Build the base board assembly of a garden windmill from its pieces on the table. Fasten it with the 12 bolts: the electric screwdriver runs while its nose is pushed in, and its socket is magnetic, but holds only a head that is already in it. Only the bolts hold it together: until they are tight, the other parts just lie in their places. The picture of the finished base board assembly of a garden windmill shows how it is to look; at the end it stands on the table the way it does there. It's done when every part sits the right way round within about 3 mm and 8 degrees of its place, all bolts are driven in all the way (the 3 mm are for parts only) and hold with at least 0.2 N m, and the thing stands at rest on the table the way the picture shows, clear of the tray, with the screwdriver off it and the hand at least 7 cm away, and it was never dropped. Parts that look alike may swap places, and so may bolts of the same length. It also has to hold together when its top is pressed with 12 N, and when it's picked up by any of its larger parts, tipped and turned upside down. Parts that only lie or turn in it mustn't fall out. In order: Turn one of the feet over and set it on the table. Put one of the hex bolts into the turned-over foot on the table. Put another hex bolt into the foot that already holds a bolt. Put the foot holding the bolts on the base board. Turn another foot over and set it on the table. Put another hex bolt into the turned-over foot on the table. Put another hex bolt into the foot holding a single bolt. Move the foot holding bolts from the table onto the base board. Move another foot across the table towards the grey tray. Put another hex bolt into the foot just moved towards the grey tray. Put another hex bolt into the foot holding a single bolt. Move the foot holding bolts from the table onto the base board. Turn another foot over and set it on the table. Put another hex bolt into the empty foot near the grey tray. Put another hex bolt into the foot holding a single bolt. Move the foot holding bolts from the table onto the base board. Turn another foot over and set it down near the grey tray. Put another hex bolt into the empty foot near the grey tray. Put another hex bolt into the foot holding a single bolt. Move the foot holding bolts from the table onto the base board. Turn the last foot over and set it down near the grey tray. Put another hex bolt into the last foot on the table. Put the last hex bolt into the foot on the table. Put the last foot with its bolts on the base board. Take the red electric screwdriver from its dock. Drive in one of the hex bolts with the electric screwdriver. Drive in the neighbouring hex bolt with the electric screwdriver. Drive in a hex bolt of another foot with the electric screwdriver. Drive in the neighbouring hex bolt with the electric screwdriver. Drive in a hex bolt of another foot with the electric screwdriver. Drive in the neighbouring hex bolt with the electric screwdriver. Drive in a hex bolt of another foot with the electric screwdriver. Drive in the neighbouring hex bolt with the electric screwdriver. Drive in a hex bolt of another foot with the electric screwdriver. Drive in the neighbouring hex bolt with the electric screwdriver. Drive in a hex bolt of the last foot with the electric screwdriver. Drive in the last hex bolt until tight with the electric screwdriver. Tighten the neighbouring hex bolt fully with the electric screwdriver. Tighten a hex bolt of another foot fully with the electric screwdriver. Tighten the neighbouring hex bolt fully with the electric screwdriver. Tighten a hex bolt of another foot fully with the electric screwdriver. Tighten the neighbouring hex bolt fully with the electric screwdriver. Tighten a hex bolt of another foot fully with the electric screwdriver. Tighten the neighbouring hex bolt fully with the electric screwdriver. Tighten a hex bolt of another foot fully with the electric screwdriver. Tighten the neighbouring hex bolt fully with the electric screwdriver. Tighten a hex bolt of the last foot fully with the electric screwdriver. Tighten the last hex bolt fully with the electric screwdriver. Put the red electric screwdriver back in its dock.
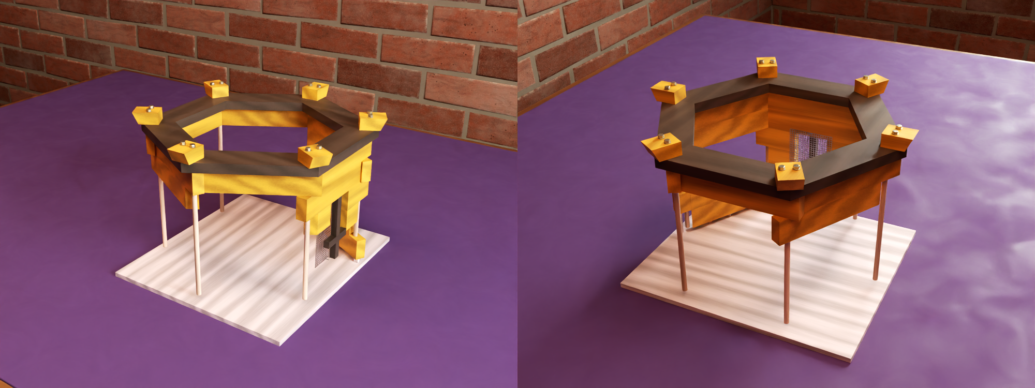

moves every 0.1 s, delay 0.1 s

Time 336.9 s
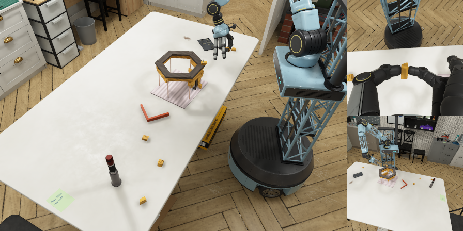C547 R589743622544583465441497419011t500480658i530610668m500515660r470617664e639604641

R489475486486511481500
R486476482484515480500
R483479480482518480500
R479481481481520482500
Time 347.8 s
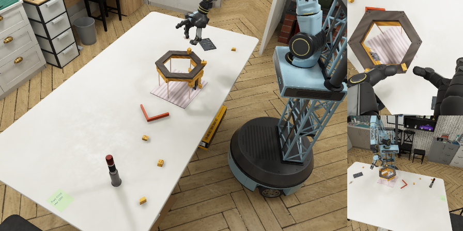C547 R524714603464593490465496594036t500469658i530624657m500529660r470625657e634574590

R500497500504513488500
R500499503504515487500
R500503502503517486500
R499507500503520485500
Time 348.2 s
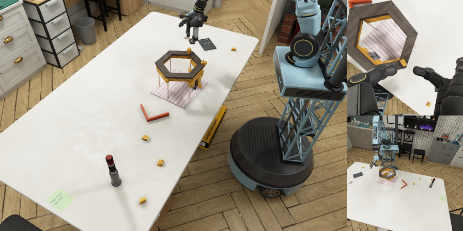C547 R525713604478598500484496599036t500469658i530624657m500529660r470625657e629574582

R499510501502524485500
R499513501500527486500
R499514500499529491500e474513499
R500514501500531496500
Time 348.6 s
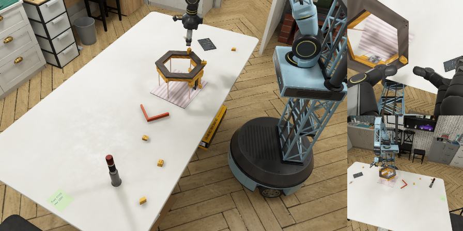C547 R524717604499600505519496598036t500469658i530624657m500529660r470625657e617579578

R501515501500532499500
R500516499500531500500
R500516499500526500500
R500513500500519500500
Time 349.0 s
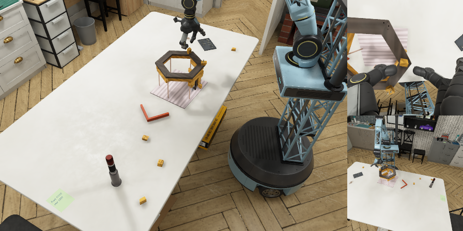C547 R524724604503600504560495580036t500469658i530624657m500529660r470625657e610582577

R501507500500510500500
R500503500
hold
hold
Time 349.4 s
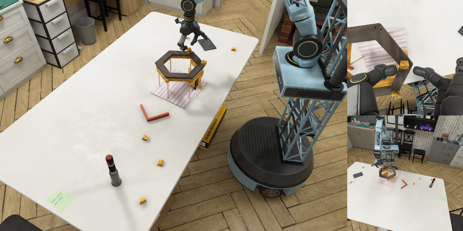C547 R525726604503600503570495571036t500469658i530624657m500529660r470625657e607583575

hold
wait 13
R500502500
R500506500
R500510500500501500500
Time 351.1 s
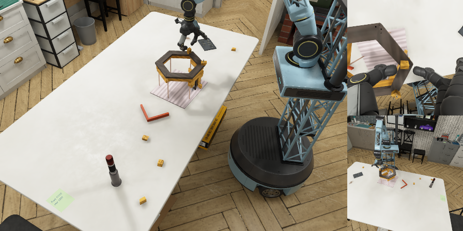C547 R525727604503600503570495571036t500469658i530624657m500529660r470625657e607584576

R500510501
R500508501
R501507501
R501506500
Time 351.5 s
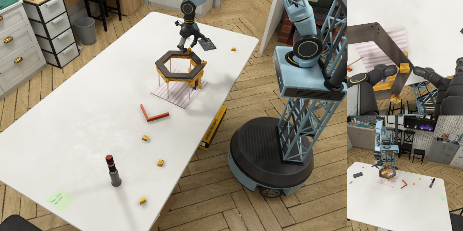C547 R525730605503600503571495571036t500469658i530624657m500529660r470625657e605585576

R501505500
R500503500
R500503500
hold
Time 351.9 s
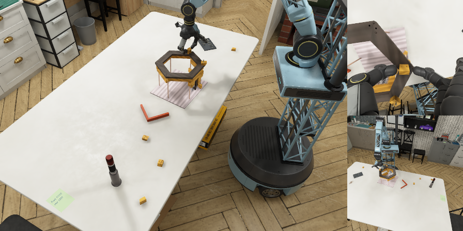C547 R525733605503600503571495571036t500469658i530624657m500529660r470625657e604586576

hold
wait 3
Rt500503500m500498500
Rt500507500m500495500
Rm500495500
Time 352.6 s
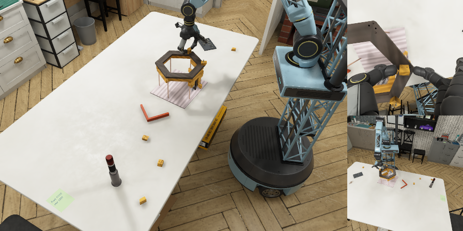C547 R525733605503600503571495571035t500470658i530624657m500528660r470625657e604586576

Rm500495500
Rm500495500
Rt500502500m500495500
Rt500502500m500495500
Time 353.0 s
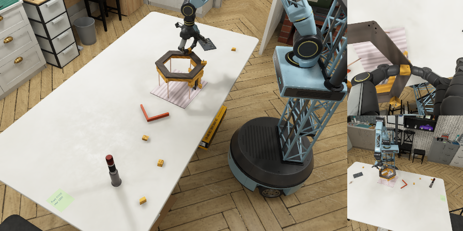C547 R525733605503600503571495571024t500475658i530624657m500523660r470625657e604586576

Rt500499499m500499499
Rt500500499i500497503m500497498r500497503
Ri500494505r500493506
Rt500502499i500493506m500496499r500493506
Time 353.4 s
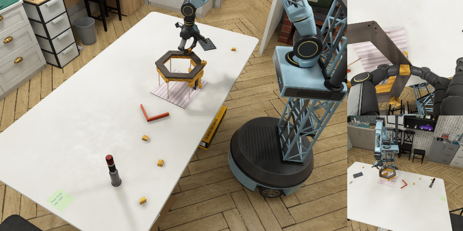C547 R525733605503600503571495571022t500475658i530624657m500520660r470624657e604586576

Ri500492506m500497499
Ri500492506r500495504
Rr500495503
Ri500496503r500496503
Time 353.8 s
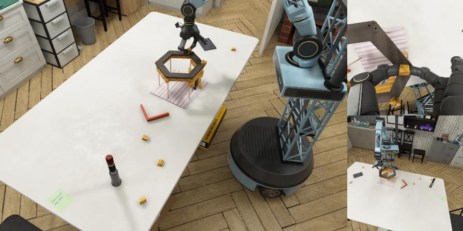C547 R525733605503600503571495571021t500475658i530615665m500519660r470617663e604586576

Rr500497502
Rr500497502
hold
Ri500499500
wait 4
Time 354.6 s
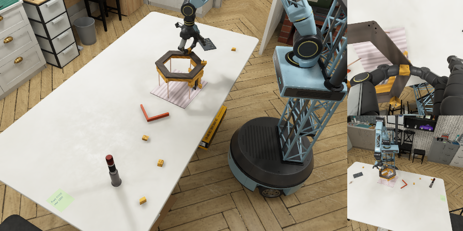C547 R525733605503600503571495571021t500475658i530610668m500519660r470611668e604586576

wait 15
R500495500
R501488500500498500500
R501477500500492500500e514492502
R501469500500483499500
R501463500500475500500
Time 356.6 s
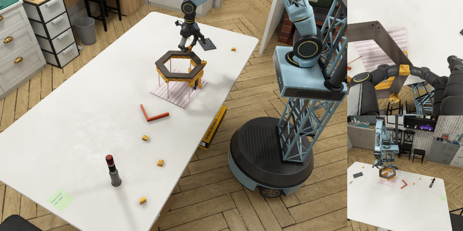C547 R525728604503600504567495574021t500475658i530610668m500519660r470611668e607584576

R502461499500470500500
R502462500500468501500
R501465501500467502500
R501469501501469506500
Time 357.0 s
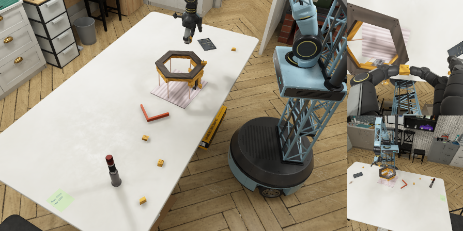C547 R525711605500600505526495596021t500475658i530610668m500519660r470611668e620577576

R503471501500471512500
R505474502499474515500
R505478504498478516500
R504483504496481515500
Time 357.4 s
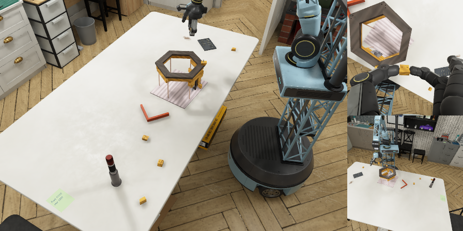C547 R526699605481598502486495599021t500475658i530610668m500519660r470611668e636570575

R505485504495484513500
R506488505495487512500
R506491505494488512500
R506497505494489511500
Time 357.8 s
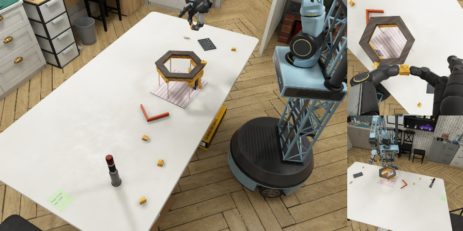C547 R528693606466594492466495594021t500475658i530610668m500519660r470611668e644568576

R506504506494490510500
R505510504493490510500e505504524
R503513503492490511500
R501515503491490513500
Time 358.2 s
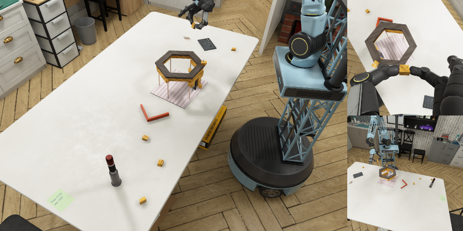C547 R530694608455587479452496588021t500475658i530610668m500519660r470611668e648569582

R500518501490489514500
R499519500488489515500
R499521500486489516500e494526560
R498523500484491517500e489530558
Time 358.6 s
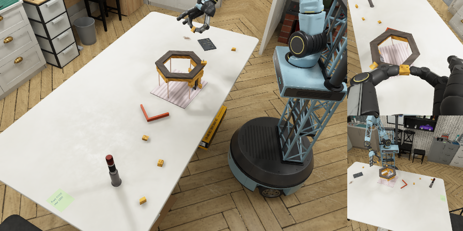C547 R530700607444573460440497580021t500475658i530610668m500519660r470611668e648574599

R497525499483495517500e484534555
R497525498483498517500e486537555
R497523498484500516500
R497523498485500515500t500502499e486543550
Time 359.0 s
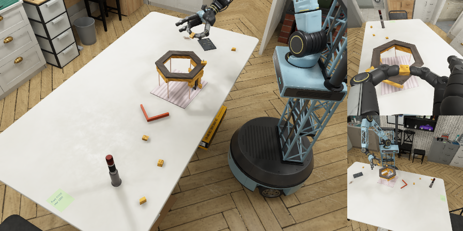C547 R528709607434547442433498574021t500476658i530610668m500519660r470611668e643587622

R496524496485500514500e479545543
R495526494486500514500e475548539
R496527495487500513500e474551537
R497526497488500512500
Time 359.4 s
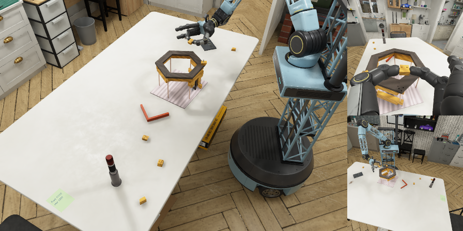C547 R526720605426516434433499575020t500476658i530610668m500519660r470611668e633611645

R497523496490500509500
R498516498493501506500
hold
R500501498
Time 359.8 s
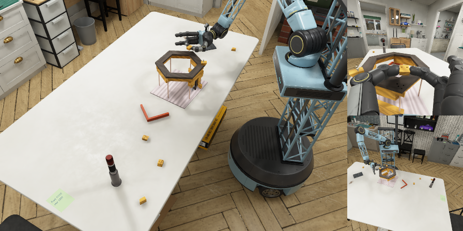C547 R525727604425500434434500575020t500476658i530610668m500519660r470611668e631624654

hold
hold
hold
hold
hold
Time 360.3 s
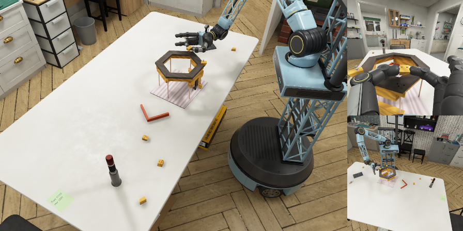C547 R525728604425500434434500575020t500476658i530610668m500519660r470611668e630625654

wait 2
R500502500
R500506500501499501500m500497499
R500510500
R500510500501500501500
R500508500
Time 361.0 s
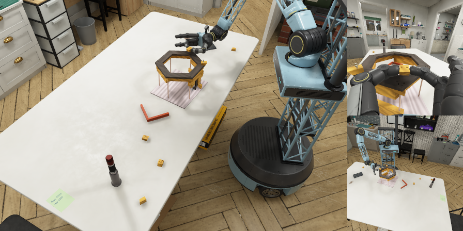C547 R525730604425499433433499575020t500476658i530610668m500519660r470611668e630627655

R500506500
R499505500501500501500
R499504500
hold
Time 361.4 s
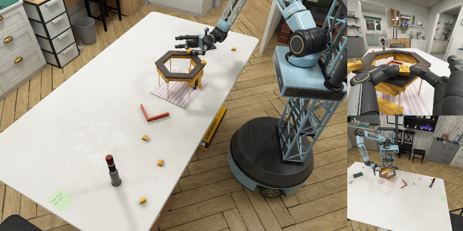C547 R525733604425499434434497575020t500476658i530610668m500519660r470611668e629630656

Rt500502500m500497499
R500501499
hold
Rt500502500
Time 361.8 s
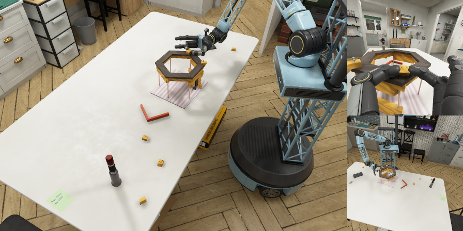C547 R525733604425499434434497575017t500477657i530610668m500517659r470611668e629631657

hold
Rt500501500m500499500
Rt500499500m500501500
hold
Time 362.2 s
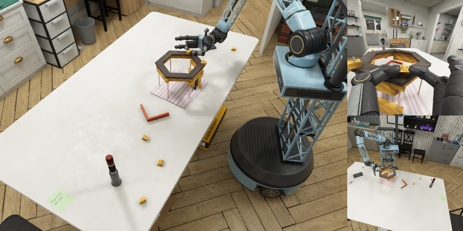C547 R525733604425499434434497575017t500477658i530610668m500517660r470611668e629631657

Rt500498500m500501500
Rt500497500i500503498m500504500r500502498
Rt500495500m500505500
Rt500491501i500507496m500508500r500507495
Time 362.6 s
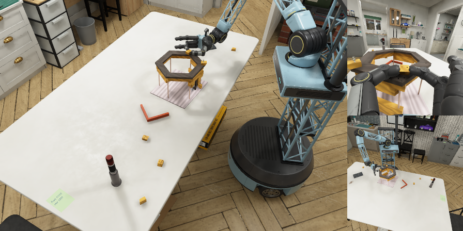C547 R525734604425499434434497575021t500475658i530611667m500520660r470611667e629631657

Rt500491501i500509494r500508494
Rt500494500i500508494r500508494
R500500500t500500499i500506495m500502500r500507495
Ri500504496r500505496
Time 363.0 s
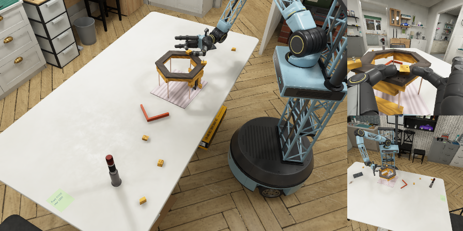C547 R525734604425499434434497575035t500468658i530620661m500526660r470619661e629631657

Rt500502500i500503497r500503497
hold
hold
Rr500503497
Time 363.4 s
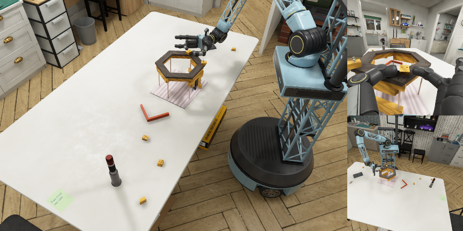C547 R525733604425499434434497575034t500469658i530624657m500527660r470620661e629631657

Rt500501500r500503497
Rr500503497
Rr500503497
Rr500503497
hold
Rr500505496
hold
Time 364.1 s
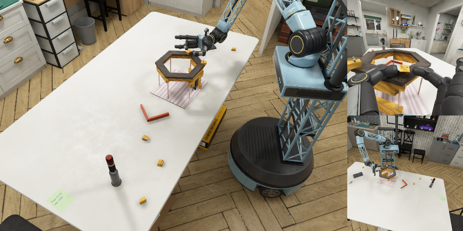C547 R525733604425499434434497575034t500470658i530624657m500527660r470616664e629631657

hold
Rt500499500m500501500r500505496
R500497500503500497500r500504496
R500495500506500494500
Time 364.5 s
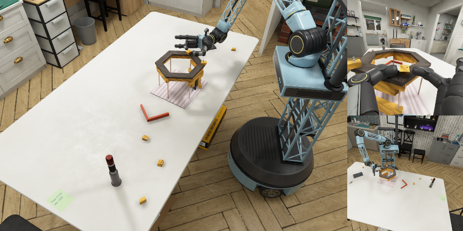C547 R525734604425500434434497575034t500470658i530624657m500527660r470621660e629631657

R500493499511500488500m500501500r500504496e511462480
R500494499516500483500e519454475
R501494500520501480500e522449469
R500495499521501478500e518450464
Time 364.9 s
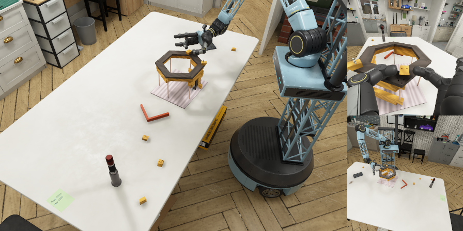C547 R525732604428525436433497574036t500469658i530624657m500528660r470621660e633617649

R499495498521500478500e510453460
R498495499521500479500e500456454
R498495499520500481500e491460449
R498496498518501482500e485465447
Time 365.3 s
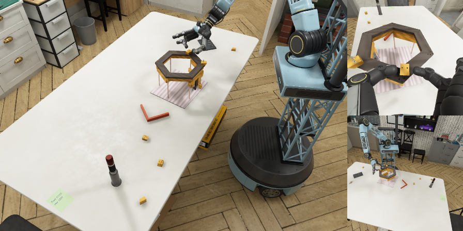C547 R525731604441562449433497574036t500469658i530624657m500529660r470621660e637598634

R498497498516501484500e481471448
R498498498514500486500e479477450
R499498498513500487500r500505496e480482453
R499498498512500487500e481486457
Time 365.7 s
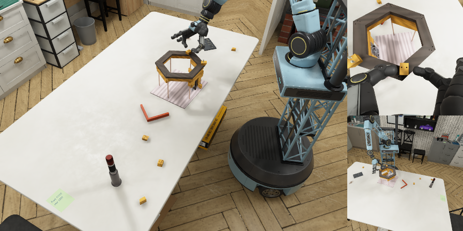C547 R524730603457584466433496574036t500469658i530624657m500529660r470622659e628585610

R499498498512500488500r500503497e482489460
R499499498511500488500e482492464
R499499499511500488500e482495467
R500500499511500488500e482497470
